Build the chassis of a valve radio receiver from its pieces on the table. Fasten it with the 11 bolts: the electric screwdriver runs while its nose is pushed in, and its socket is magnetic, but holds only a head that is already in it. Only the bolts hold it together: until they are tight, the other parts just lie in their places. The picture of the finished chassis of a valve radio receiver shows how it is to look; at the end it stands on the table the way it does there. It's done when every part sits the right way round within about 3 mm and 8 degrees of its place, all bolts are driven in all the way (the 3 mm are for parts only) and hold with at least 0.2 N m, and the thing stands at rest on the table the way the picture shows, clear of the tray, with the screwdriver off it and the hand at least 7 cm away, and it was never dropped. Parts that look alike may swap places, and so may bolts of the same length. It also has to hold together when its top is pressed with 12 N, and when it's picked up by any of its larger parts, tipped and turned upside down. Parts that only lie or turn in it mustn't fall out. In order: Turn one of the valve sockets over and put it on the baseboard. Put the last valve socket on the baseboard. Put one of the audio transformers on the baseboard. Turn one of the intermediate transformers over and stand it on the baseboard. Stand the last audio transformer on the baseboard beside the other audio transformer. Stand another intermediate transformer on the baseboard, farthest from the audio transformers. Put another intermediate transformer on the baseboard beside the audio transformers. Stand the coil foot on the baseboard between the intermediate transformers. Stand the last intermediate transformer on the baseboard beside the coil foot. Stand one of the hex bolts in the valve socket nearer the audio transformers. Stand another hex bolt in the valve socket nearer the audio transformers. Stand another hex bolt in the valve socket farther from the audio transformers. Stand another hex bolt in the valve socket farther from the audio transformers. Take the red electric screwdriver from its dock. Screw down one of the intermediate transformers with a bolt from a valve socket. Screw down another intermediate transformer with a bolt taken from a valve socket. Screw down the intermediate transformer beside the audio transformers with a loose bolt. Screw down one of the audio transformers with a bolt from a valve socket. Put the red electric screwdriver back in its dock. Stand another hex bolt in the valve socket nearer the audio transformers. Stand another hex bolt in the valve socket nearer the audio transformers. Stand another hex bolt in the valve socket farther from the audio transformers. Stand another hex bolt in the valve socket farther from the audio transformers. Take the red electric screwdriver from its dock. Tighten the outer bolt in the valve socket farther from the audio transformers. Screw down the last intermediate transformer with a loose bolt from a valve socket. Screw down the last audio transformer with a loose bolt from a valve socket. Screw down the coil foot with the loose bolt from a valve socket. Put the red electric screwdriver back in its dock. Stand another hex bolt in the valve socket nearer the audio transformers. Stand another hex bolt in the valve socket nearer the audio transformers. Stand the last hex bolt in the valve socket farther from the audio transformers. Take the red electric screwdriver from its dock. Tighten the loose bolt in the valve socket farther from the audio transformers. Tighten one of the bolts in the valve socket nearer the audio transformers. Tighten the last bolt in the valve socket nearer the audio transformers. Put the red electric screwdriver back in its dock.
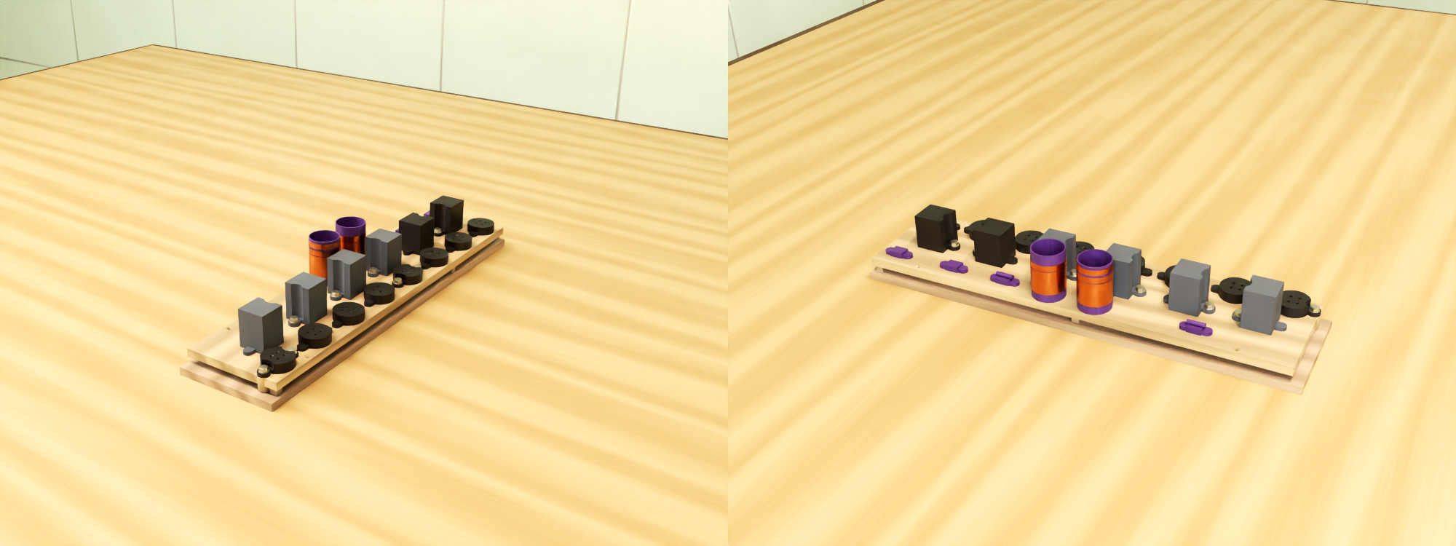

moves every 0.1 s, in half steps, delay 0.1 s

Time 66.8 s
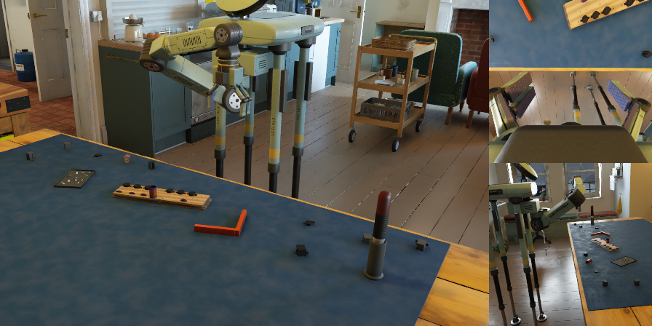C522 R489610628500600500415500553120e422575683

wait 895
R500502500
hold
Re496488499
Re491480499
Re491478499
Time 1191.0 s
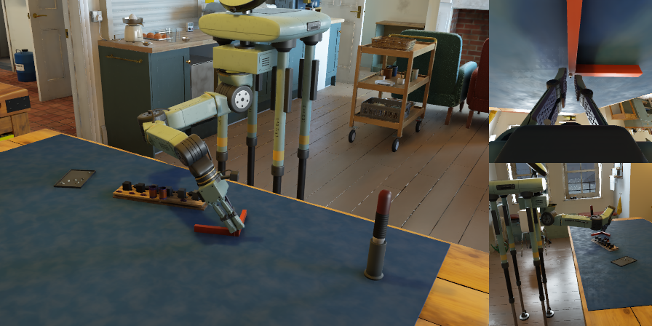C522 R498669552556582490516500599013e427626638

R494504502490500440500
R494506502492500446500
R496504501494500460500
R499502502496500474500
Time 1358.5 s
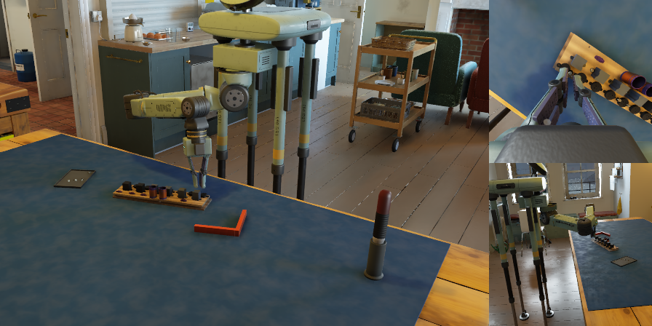C522 R467662610504599486404500473013e404620684

R448466514503540495500
R424486519506560492500
R410500521508572491500e496510568
R405506523506574492500
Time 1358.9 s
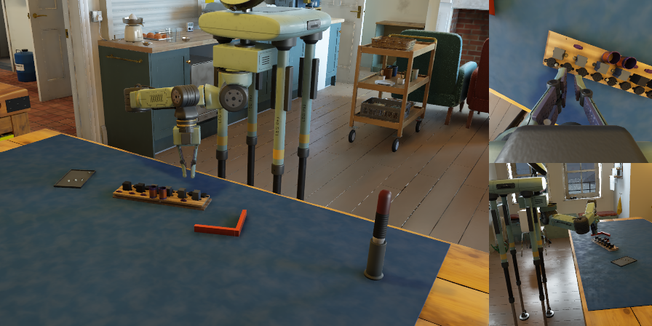C522 R454656613504599487401505509013e403619696

R405506523506574494500
R405502523506574494500e501486558
R404496521506572494500e502456556
R401492518506574494500
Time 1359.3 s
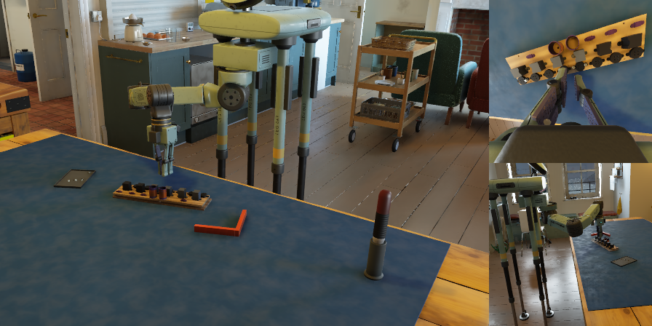C522 R433657618503599490421509561013e403616709

R401492518505576496500
R408502520505572496500
R406504520505572496500
R404502521505574496500
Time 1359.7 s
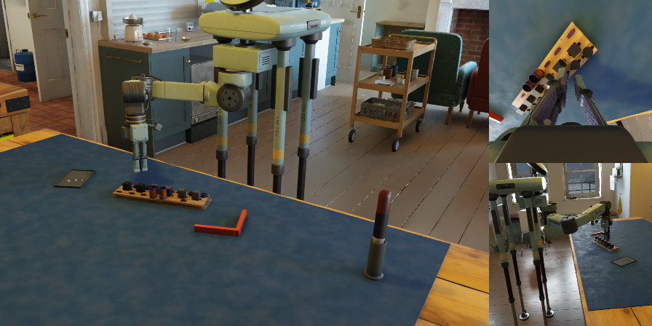C522 R411656622503600493467508594013e404612716

R405502518506574498500
R405504517506576498500
R408504520504574499500
R407502524504574501500
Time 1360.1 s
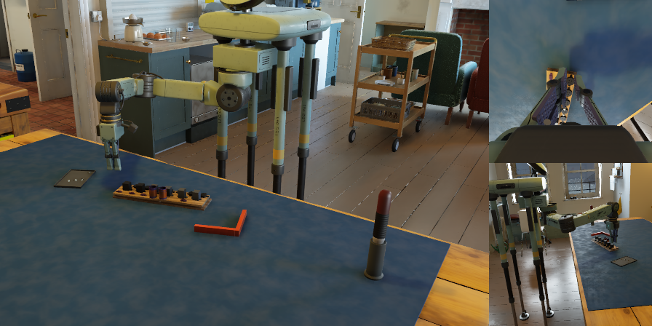C522 R393657626502600495517504598013e405610717

R405502525504574501500
R406504522504574501500
R408504522504572501500
R412500519504570501500
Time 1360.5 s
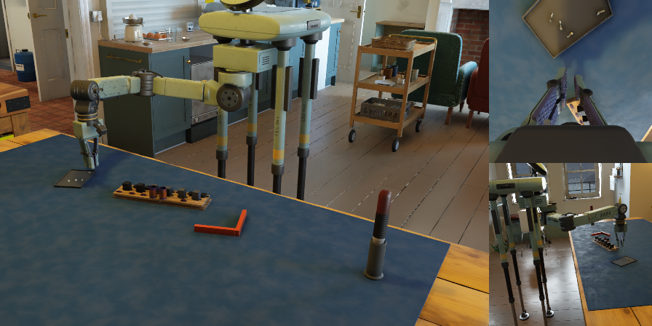C522 R372657631501600498568501574013e404608716

R417502517502564501500
R429508513503552503500
R450520509503536503500
R473534502501520502500
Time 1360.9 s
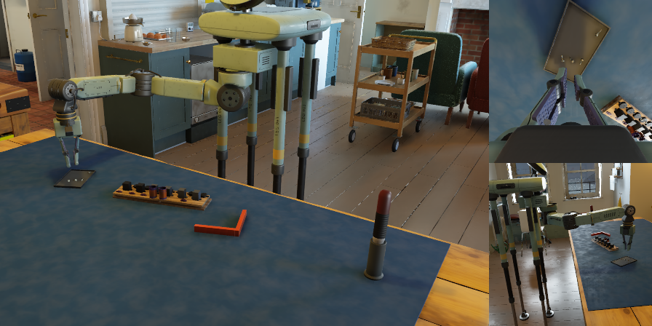C522 R354658636501600500594499534013e404607710

R489548497499510502500
R495552497
R499544498
R500536500
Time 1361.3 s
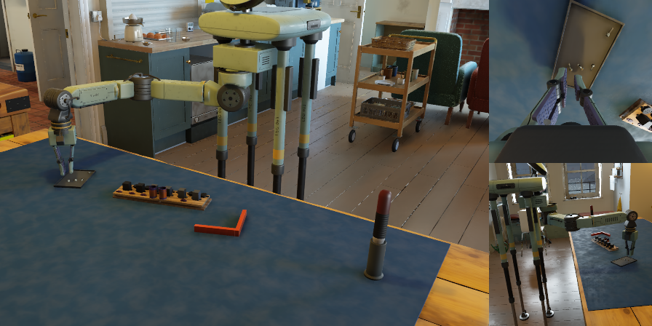C522 R350667636500600500597500524013e403611709

R499522498
hold
R502502499
hold
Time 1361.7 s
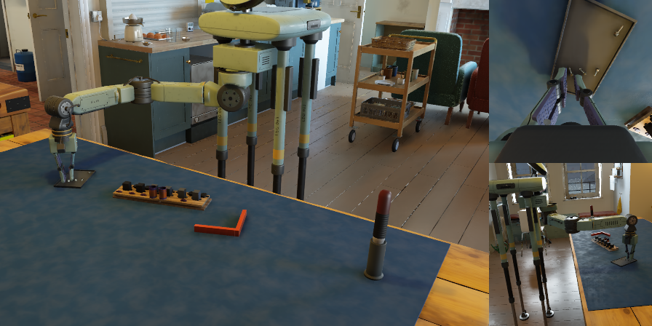C522 R350672635500600500597500524013e403613709

R500500500
hold
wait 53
R500502500
R500506500
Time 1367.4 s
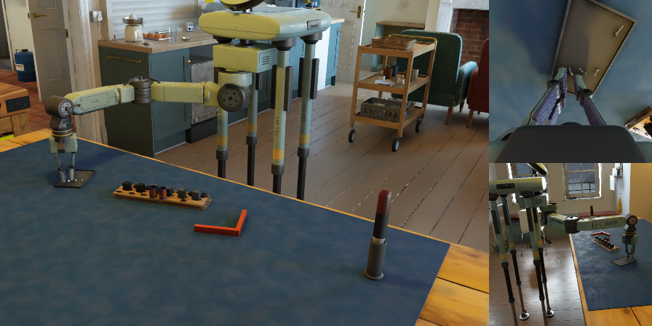C522 R350672635500600500597500524013e403614709

R500510500
R499512498
R501508498
R502504499
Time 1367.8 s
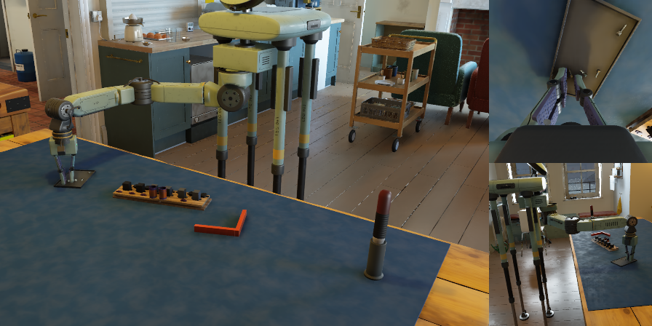C522 R350674635500600500597500524013e403614709

R501502502
R499502502
hold
R501504502
hold
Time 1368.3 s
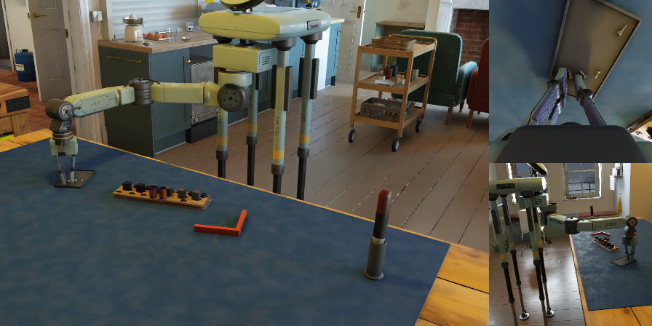C522 R350675635500600500597500524013e403615709

hold
R500504500502500499494
hold
hold
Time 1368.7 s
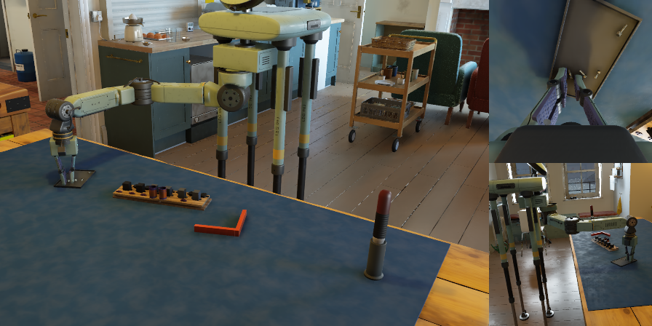C522 R350675635500600500597500524012e403615709

hold
R500498500
R500498500500500500497
R500502500
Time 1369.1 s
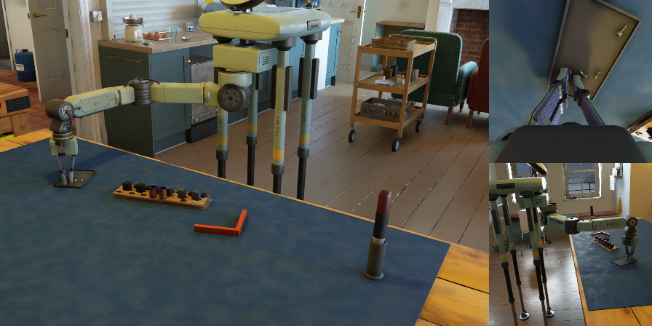C522 R350675636500600500597500524006e403615709

R500504500
hold
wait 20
R500494500
R500480500e500498500
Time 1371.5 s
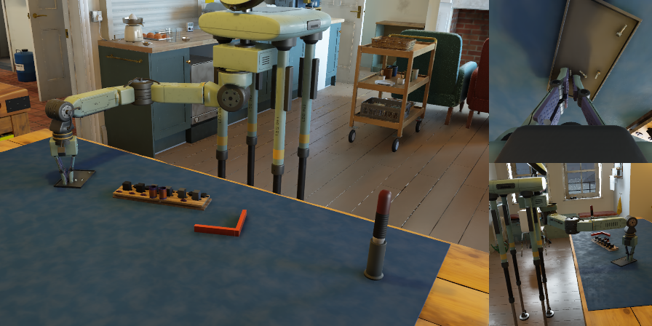C522 R350675635500600500597500524006e403615709

R503456497
R513432494500504500500
R532430482500512500500
R559454467500526500500
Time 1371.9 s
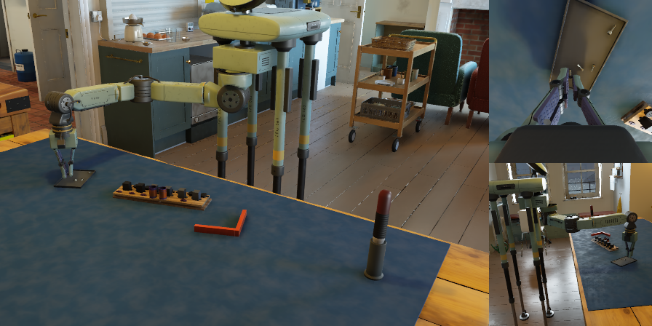C522 R351666635500600500597500523006e403611709

R576482456499534498500
R583494450499536498500
R586498446499538498500
R590500445500538500500
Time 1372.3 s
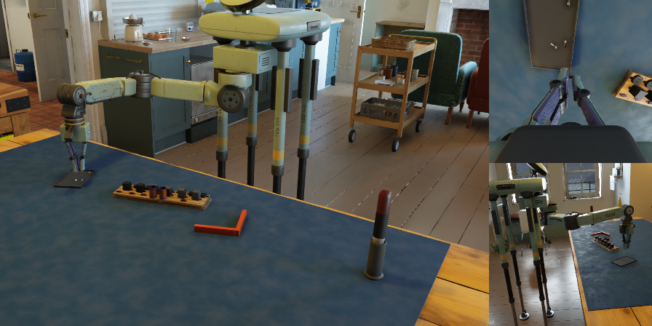C522 R367660626500600500600500501006e403608708

R592502447502538499500e498504471
R592500447499538498500
R594500444499540498500
R589498450499540498500
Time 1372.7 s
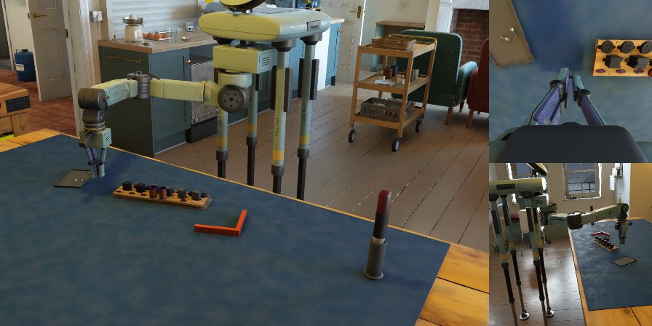C522 R387660614499600500596501472006e403608703

R587500450499538498500
R587500448499538498500
R585500449499538498500
R587498448500538500500e505500442
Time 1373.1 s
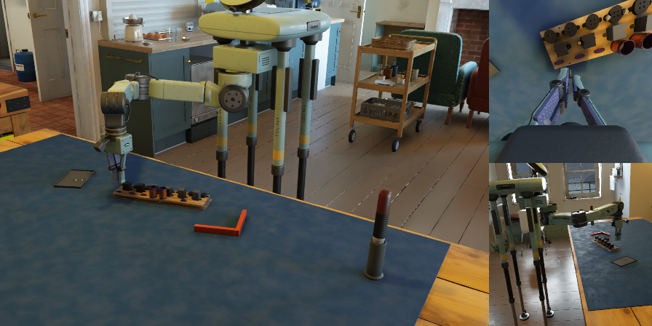C522 R408659601500600500582500443006e403606690

R589498448500538500500
R587496450499538498500
R588498452499538498500
R588500452500538500500
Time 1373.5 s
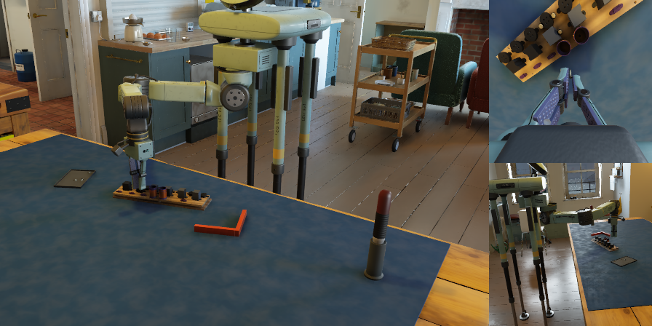C522 R428659590500600500562500421006e406605676

R588504452500538500500
R589502450499538498500
R589502448498538499500
R591502447498538501500
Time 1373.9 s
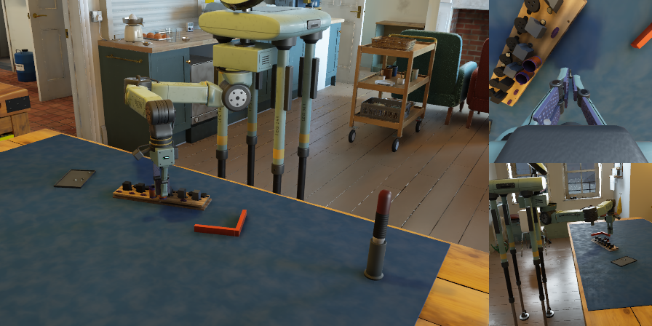C522 R445659581500600500540500408006e410604664

R591502447500538500500
R592500445500538500500e549502422
R589500448500538500500
R594500450498538499500
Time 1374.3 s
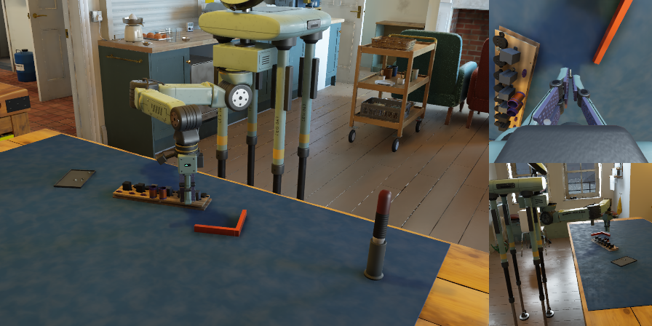C522 R464660569500600500513500401006e419603647

R594498452498538499500
R592498453500538500500
R585502457500536500500
R571506464498530501500
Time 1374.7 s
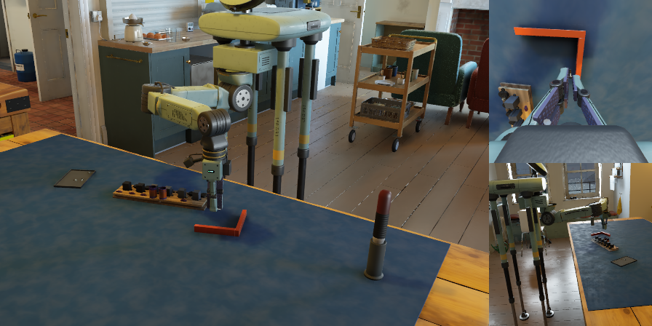C522 R485659558500600500484500401006e433602632

R550516472498522499500
R524532484
R506542492500504500500
R499538498
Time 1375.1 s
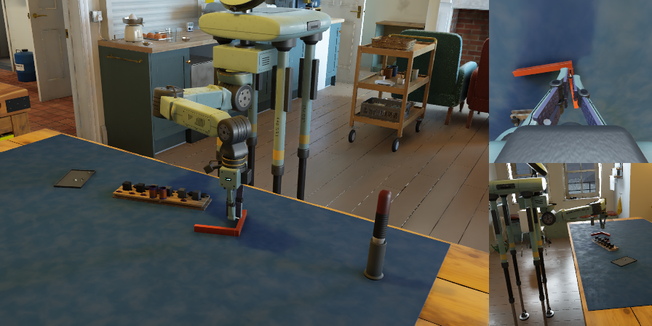C522 R496663552500600500468500405006e442603625

R500526500
R498514501
hold
hold
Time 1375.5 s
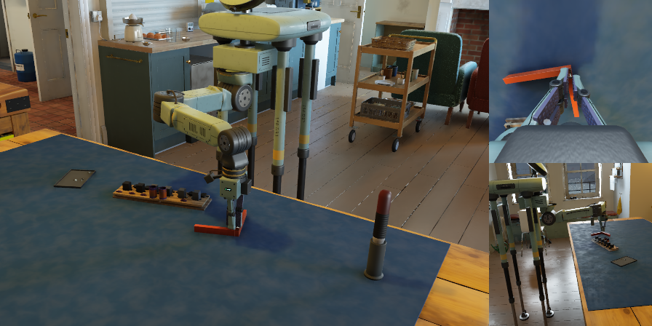C522 R496669552500600500467500406006e442606624

hold
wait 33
R502500499500496500500
R502502499500484500500
R502504499500478500500
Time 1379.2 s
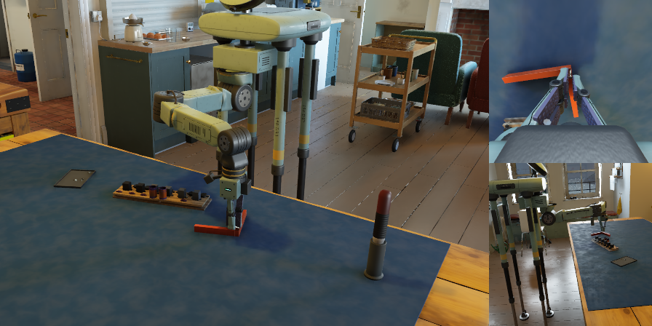C522 R496669552500600500470500405006e442606624

R502504499500484500500
R502504499500492500500
R500504500
hold
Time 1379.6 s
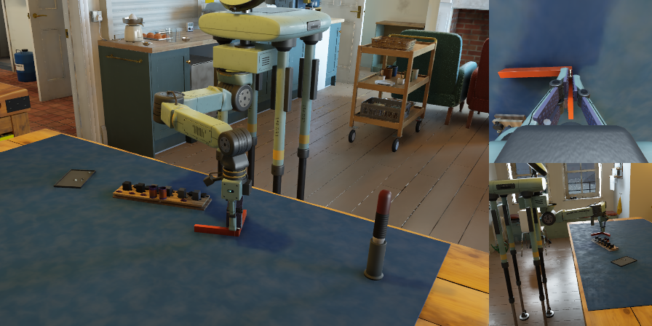C522 R496670552500600500480500402006e442607624

R498502501
R500502500
hold
R502502499
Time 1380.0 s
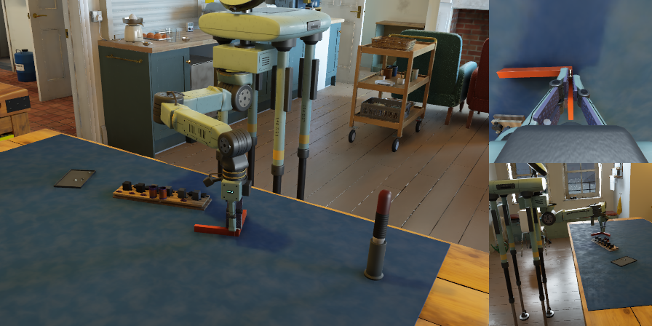C522 R496671552500600500480500402006e442607624

hold
R500502500
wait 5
R500502500500498500503
hold
R500500500500500500506
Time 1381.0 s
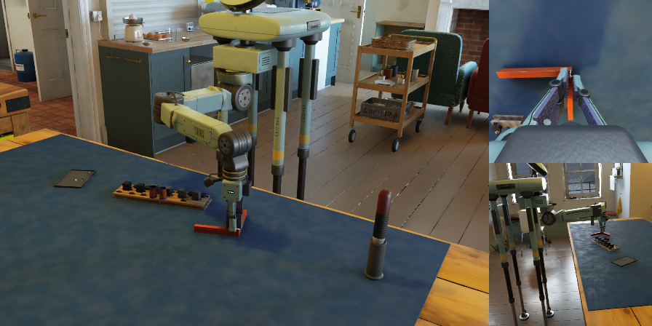C522 R496671552500600500481500402008e442607624

R500488500500498500500
R499478498500494500500
R501480496500472500500
R501492496500448500500
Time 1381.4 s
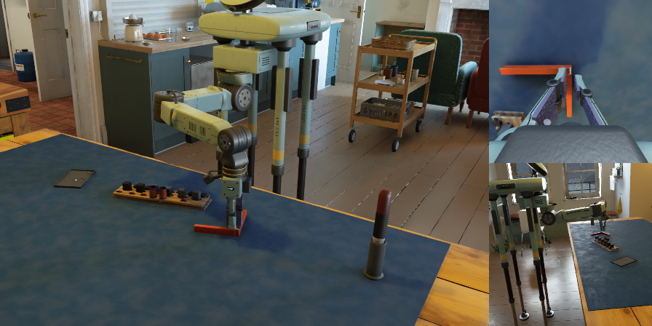C522 R496668551500600500485500401013e442606624

R501498496500428500500
R500500494500416500500
R503500495500410500500
R505500496500410500500
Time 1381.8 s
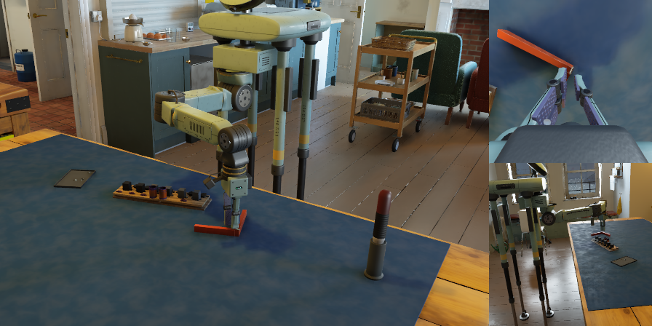C522 R497667550500600500540500408013e443606624

R505498496500412500500
R505498496500412500500
R505500496500412500500
R507502496500410500500
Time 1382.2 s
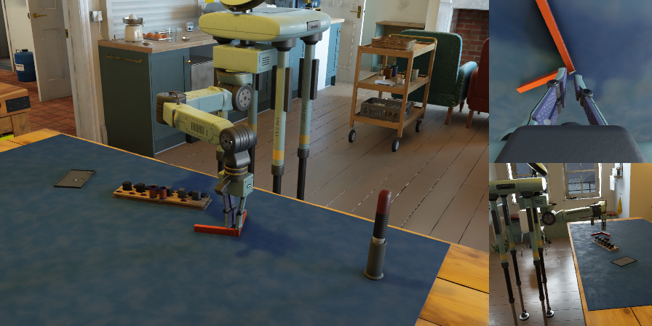C522 R498667550500600500589500454013e444606623

R508500498500412500500
R506500498500410500500
R506500500500410500500
R507500502500410500500
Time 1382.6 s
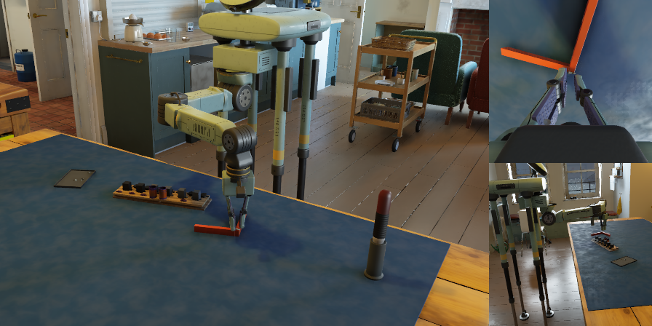C522 R499667549500600501598500519013e446607622

R507500502499412498500e500510500
R506500505499410498500
R504500507500410500500
R504498505500412500500
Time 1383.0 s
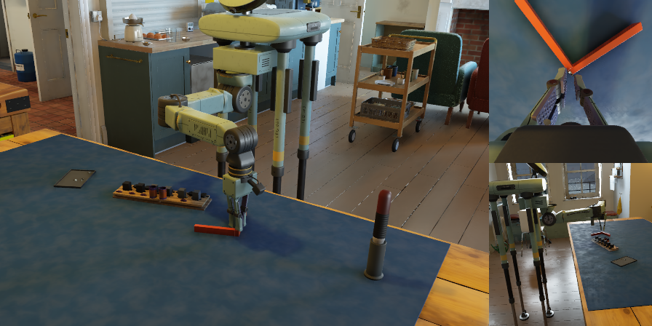C522 R501667550500600500565500576013e446609622

R502500506498424492500
R499502504495440483500
R495504504491466465500
R490504503490490447500
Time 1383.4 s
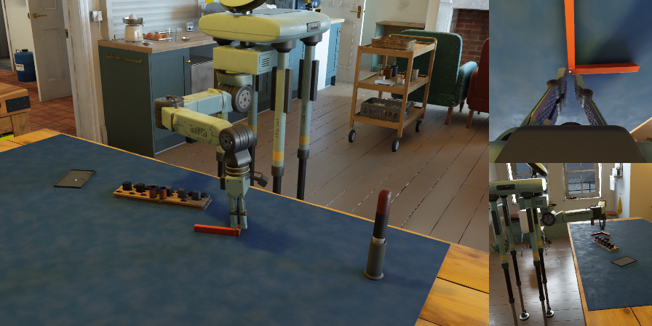C522 R501667551509600499518500598013e443610623

R488504502490500438500
R490504501490500438500
R492504500490500438500
R488506502491502436500
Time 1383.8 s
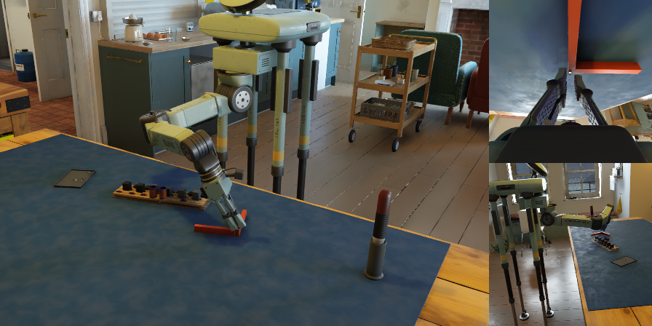C522 R499668552551586492516500599013e429626635

R488508502491502438500
R492508502490500440500
R494508500492500452500
R494508500496500468500e523550520
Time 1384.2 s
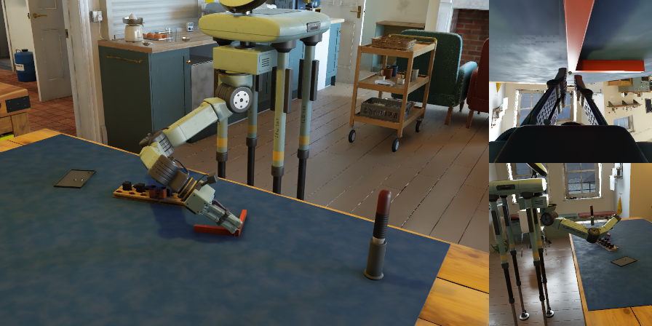C522 R497669552583554486516500599013e427649647

R498506501499500482500
R500502500
hold
hold
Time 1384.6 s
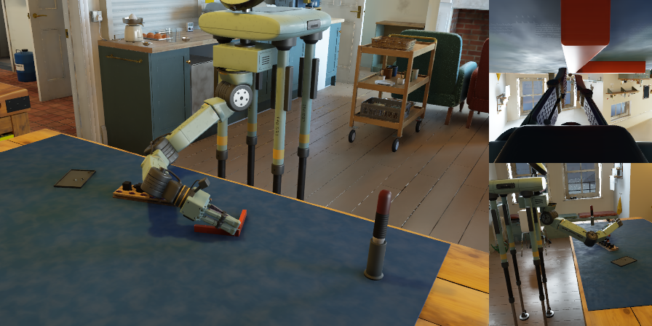C522 R496670552589544486516500599013e430656650

hold
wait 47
R502504499
R502506501
R502504501
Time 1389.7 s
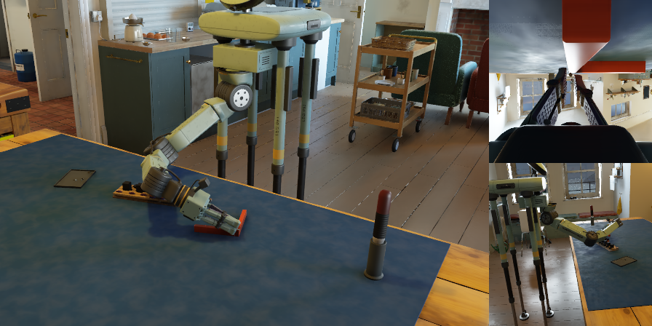C522 R496670552589544486516500599013e430656649

hold
R500500500500500500493
hold
hold
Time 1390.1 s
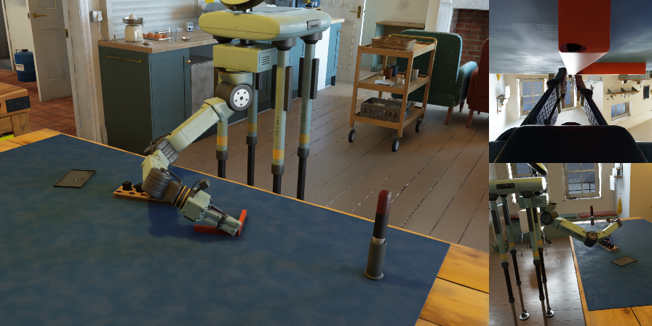C522 R496671552589544486516500599008e430656650

hold
hold
hold
R500500500500500500497
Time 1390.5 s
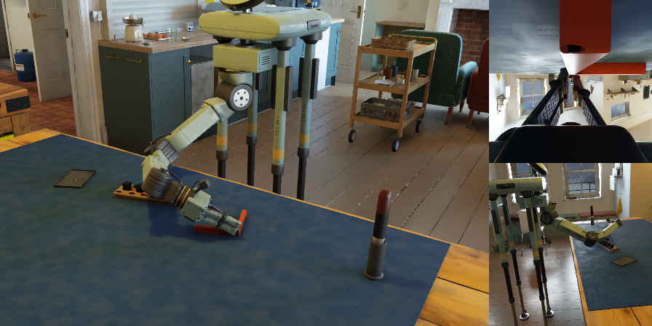C522 R496671552589544485516500599006e430656650

hold
hold
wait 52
R500494500
R500482500
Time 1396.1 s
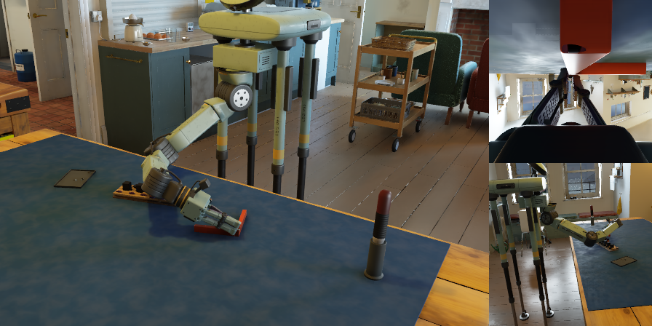C522 R496671552589544485516500599006e430656650

R498462501501500502500
R497442505502500506500
R493438519503500518500
R486458550508500539500
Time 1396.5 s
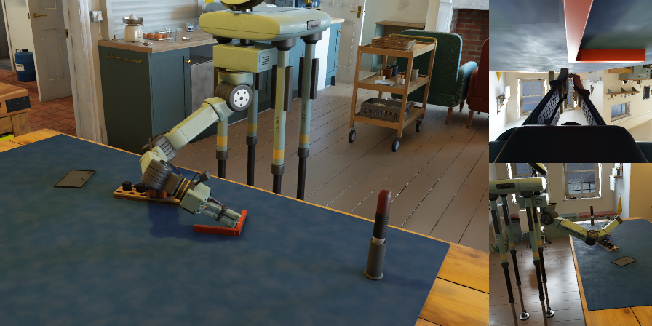C522 R496663552588546486516499599006e428652649

R477484576513500557500
R472498588514502567500
R471504588515502571500
R467506585515502571500
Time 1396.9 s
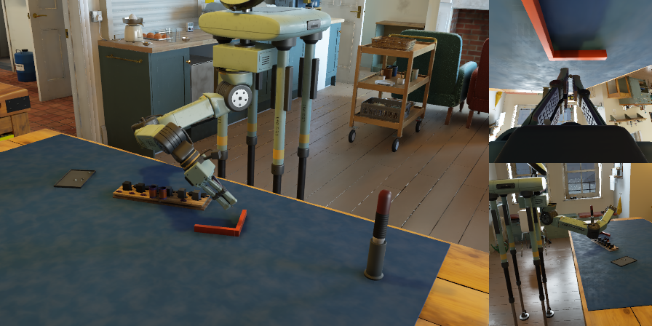C522 R492658567564576489518498598006e418634653

R467504585515502571500
R468502587515502571500
R469500585515502571500
R471498582515502569500
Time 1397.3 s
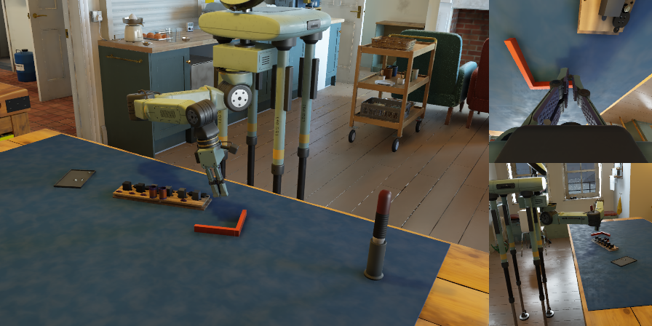C522 R485659585517599498521499598006e415611653

R475498575512502561500e537402470
R479506563510502547500e539414476
R484518545508502533500
R491530524506502519500
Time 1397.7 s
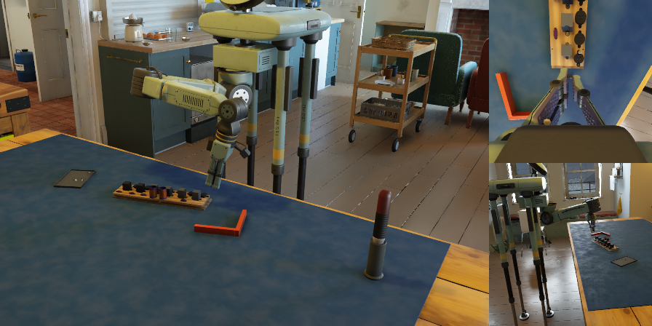C522 R479659601473596506524501597006e421591648

R497536509502500508500
R497534505
R499526502
R500514500
